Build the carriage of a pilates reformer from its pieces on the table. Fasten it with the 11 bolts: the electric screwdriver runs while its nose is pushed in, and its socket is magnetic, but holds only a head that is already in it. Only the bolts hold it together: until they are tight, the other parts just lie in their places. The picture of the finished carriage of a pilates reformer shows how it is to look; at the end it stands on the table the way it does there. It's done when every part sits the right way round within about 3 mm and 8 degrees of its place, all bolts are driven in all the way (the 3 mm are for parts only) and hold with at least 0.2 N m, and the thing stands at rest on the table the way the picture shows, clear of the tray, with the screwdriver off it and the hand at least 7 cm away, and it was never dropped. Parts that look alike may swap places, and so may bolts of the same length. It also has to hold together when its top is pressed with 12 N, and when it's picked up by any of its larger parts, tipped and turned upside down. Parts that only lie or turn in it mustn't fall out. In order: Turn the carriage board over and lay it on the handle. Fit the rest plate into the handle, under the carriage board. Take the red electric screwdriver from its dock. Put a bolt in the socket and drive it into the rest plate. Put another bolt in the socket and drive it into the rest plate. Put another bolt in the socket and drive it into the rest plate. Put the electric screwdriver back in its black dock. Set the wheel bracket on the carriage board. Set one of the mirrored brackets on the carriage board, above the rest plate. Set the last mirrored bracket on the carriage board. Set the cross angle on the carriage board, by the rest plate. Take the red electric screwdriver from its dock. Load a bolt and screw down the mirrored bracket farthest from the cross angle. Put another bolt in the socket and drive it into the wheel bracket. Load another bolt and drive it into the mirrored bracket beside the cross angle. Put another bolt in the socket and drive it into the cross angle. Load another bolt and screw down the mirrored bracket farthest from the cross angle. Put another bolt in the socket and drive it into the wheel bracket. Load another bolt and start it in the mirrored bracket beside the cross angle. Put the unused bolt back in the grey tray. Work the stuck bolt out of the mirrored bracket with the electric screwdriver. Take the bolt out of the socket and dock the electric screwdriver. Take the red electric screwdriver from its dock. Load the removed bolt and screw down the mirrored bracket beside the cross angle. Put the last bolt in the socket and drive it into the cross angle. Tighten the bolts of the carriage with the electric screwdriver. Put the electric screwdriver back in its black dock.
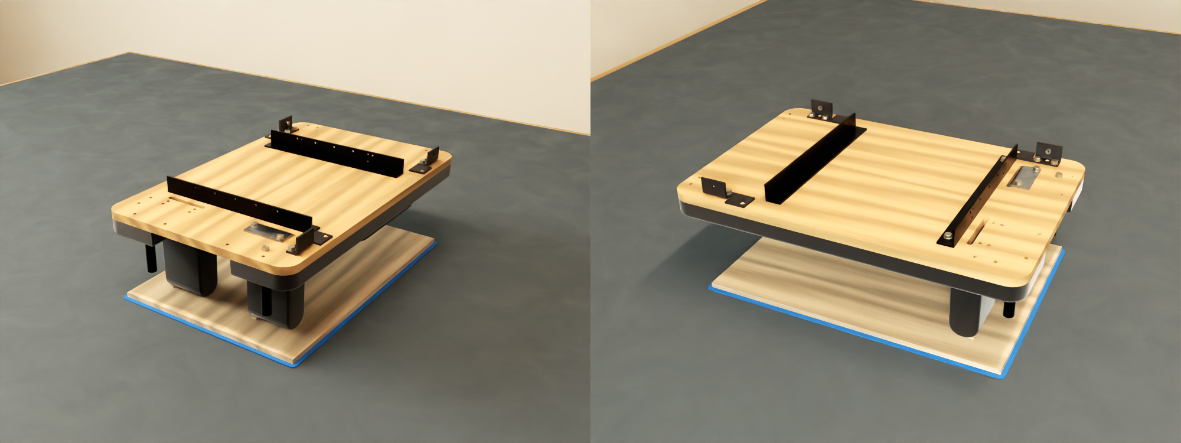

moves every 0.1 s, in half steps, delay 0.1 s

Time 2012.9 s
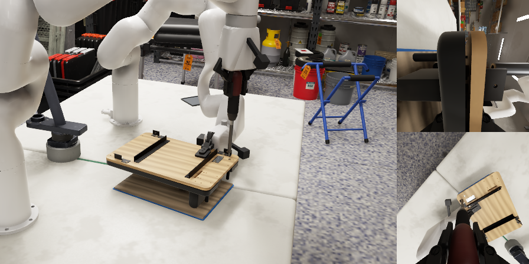C524 R526581501500600498414499449033e431520454 L508632500461501408499400499025e490538587

hold
hold
hold
hold
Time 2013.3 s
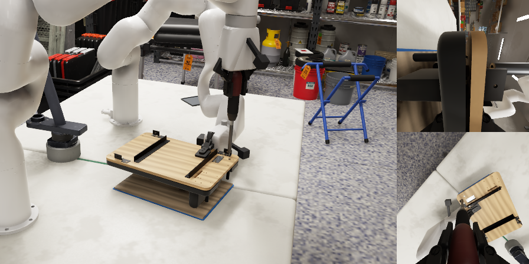C524 R526581501500600498414499449034e431520454 L508632500461501408499400499025e490538587

hold
hold
hold
hold
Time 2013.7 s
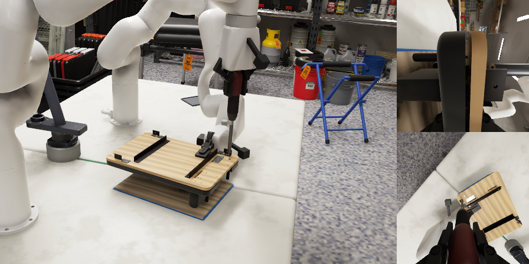C524 R526581501500600498414499449034e431520454 L508632500461501408499400499024e490538587

hold
hold
hold
hold
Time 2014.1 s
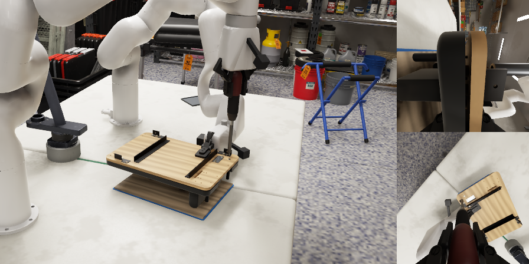C524 R525581501500600498414499449034e431520454 L508632500461501408499400499025e490538587

hold
hold
hold
hold
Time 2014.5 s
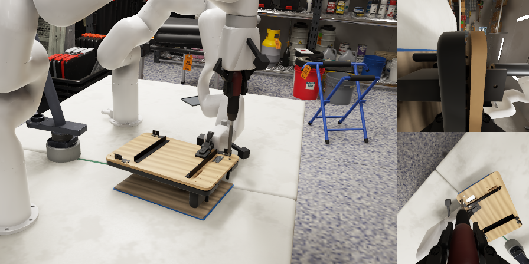C524 R525581501500600498414499449034e431520454 L508632500461501408500400499025e490538587

R500494500
R500492500
R500488500
R499488502
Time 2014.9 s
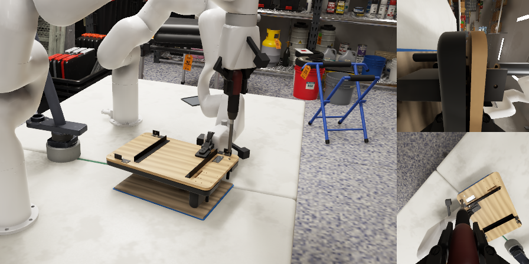C524 R525580501500600498414499449034e431520454 L508632500461501408499400499024e490538587

R499488502
R500486500
R501486498
R501486498
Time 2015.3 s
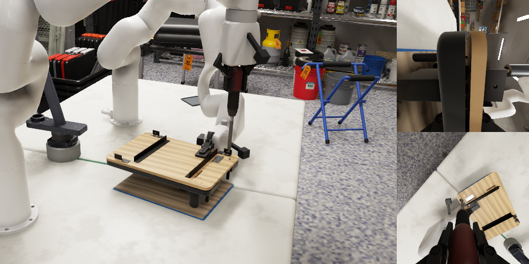C524 R525577501500600498414499449034e431520454 L508632500461501408499400499025e490538587

R500488500
R500488500
R500488500
R500490500
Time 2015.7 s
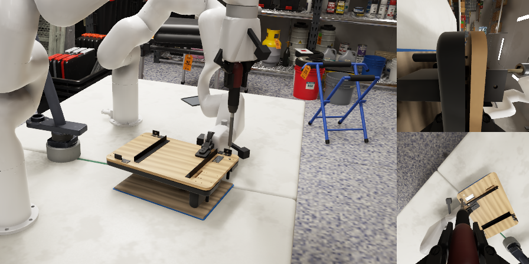C524 R525575501500600498414498449034e431521454 L508632500461501408499400499025e490538587

R500492500
R500494500
hold
hold
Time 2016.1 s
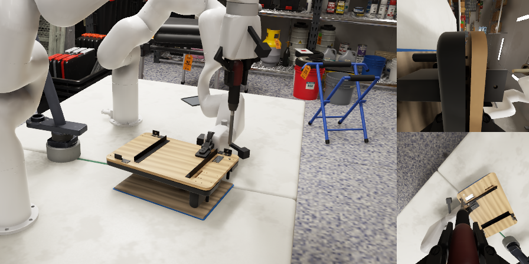C524 R525574501500600498414499449034e431521454 L508632500461501408499400499025e490538587

hold
hold
hold
hold
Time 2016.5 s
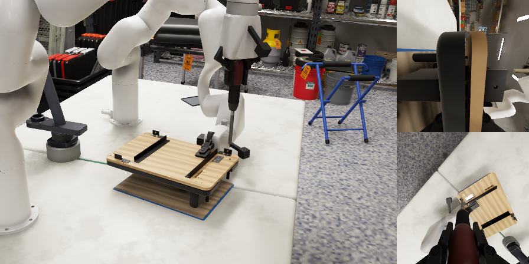C524 R525574501500600498414498449034e431521454 L508632500461501408499400499024e490538587

hold
hold
hold
hold
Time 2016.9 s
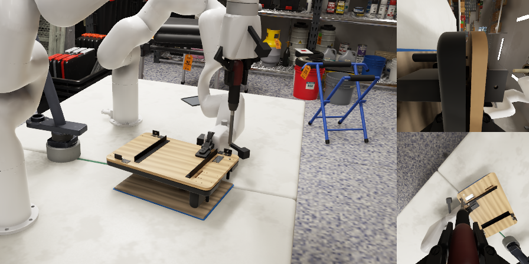C524 R525574501500600498414498449034e431521454 L508632500461501408499400499025e490538587

hold
hold
hold
hold
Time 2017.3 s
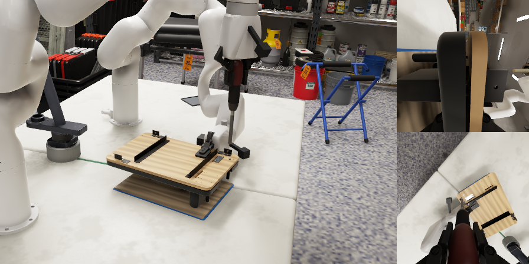C524 R525574501500600498414498449034e431521454 L508632500461501408499400499025e490538587

hold
hold
hold
hold
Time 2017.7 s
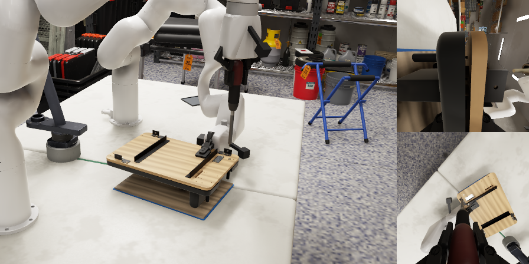C524 R525574501500600498414498449034e431521454 L508632500461501408499400499025e490538587

hold
hold
hold
hold
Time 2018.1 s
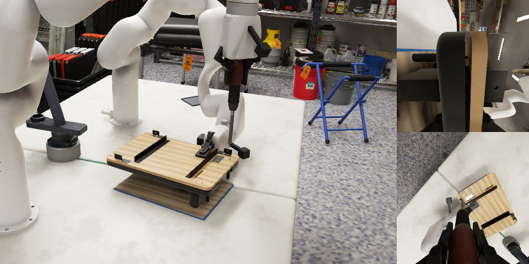C524 R525574501500600498414498449034e431521454 L508632500461501408499400499025e490538587

hold
hold
hold
hold
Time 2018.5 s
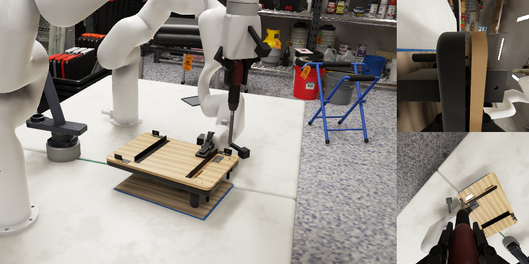C524 R525574501500600498414498449034e431521454 L508632500461501408499400499025e490538587

hold
hold
hold
hold
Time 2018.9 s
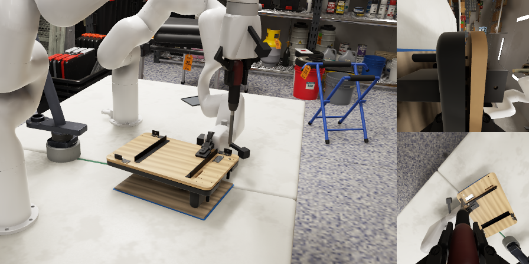C524 R525574501500600498414498449034e431521454 L508632500461501408499400499025e490538587

hold
hold
hold
hold
